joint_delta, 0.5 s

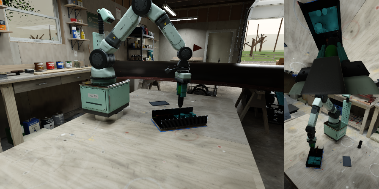R joints -7 37 8 106 -9 38 -19, 461 74 192, 0 0 -100, 63 -77 0, 36. Camera 613 -800 418, -40 88 -26, 91 42 1

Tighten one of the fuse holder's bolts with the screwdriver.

R499504499504499489501464
